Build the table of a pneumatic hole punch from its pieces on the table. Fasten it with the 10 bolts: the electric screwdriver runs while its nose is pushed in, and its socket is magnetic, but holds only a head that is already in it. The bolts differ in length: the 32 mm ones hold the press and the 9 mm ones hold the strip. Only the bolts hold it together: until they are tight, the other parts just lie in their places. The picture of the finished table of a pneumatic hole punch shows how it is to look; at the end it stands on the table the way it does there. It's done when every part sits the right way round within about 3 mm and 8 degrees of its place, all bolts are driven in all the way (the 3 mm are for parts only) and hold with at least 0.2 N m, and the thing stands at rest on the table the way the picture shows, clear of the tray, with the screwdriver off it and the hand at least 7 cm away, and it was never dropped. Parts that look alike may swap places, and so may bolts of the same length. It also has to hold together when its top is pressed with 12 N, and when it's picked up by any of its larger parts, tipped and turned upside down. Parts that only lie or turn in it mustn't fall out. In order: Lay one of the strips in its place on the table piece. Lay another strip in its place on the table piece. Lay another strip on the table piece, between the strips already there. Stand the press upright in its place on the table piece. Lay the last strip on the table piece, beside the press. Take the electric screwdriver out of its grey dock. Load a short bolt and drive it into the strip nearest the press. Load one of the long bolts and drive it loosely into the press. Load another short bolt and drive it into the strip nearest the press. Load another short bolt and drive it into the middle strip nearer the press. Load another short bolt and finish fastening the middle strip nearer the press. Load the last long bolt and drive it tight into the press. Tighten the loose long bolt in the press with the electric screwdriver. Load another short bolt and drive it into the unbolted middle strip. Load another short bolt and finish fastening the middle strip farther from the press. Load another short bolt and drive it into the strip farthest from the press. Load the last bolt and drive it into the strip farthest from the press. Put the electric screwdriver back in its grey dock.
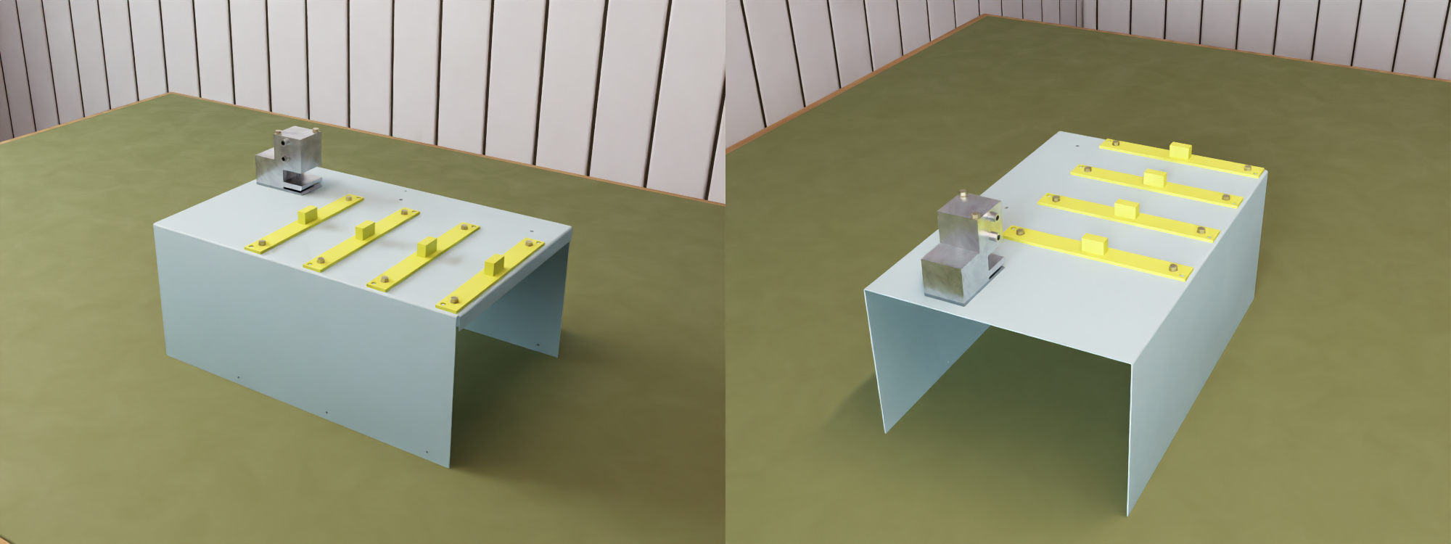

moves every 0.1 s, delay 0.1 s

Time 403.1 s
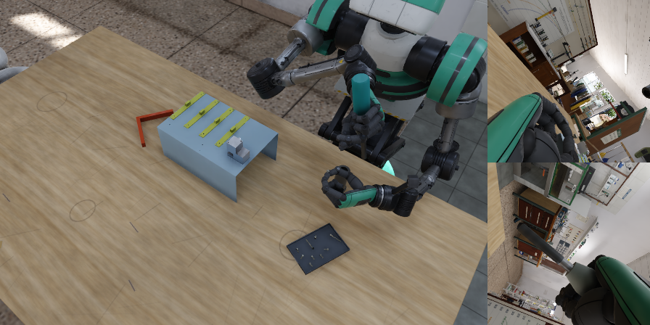C551 R551653386429520432568493427000t516548621i524547624m505538619r491539574l479537572e516690482 L550699403429479567569500572000t518460606i519448608m506456567r490459560l479460554e654746446

R492506504502500505500
R485513506504500509500
R479519506505500513500
R478524507505500514500
R479525508504500512500e482506523
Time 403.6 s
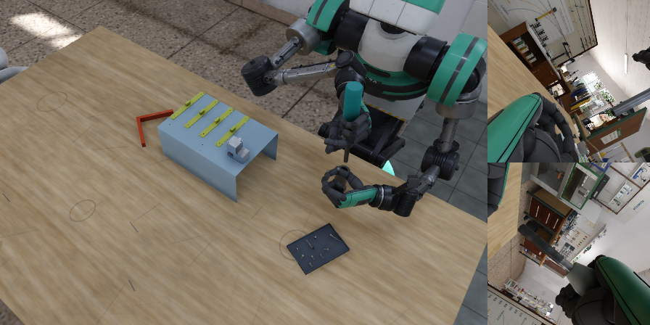C551 R544659388427512433568507427000t516548621i524547624m505538619r491539574l479537572e512691487 L550699403429479567569500572000t518460606i519448608m506456567r490459560l479460554e654746446

R486523507503500508500
R494517503 L501499501
R499510500
R500503500
hold
